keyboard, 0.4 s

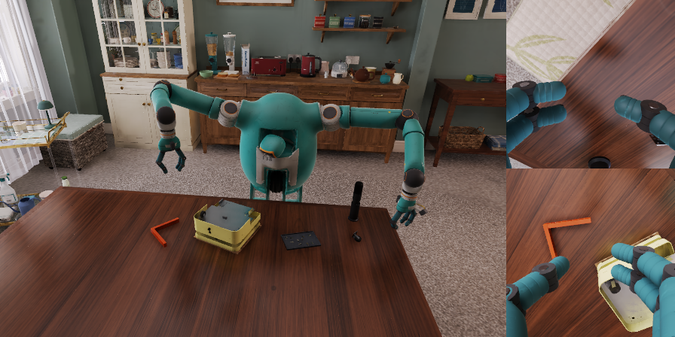R -338 649 1260, 0 100 0, 83 0 56, 40, tips 0 -29 145, 12 28 146, -12 27 147. L 618 847 1128, -2 100 2, -83 -1 -56, 41, tips 0 29 130, 12 -28 131, -12 -28 131. Base. Camera 922, 0 46 89, 100 -1 0

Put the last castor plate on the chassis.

R> x1 L> a83 f9 s4 i3 q3 j2 x2 thumb 0 1 0 index 0 2 0 middle 0 2 0
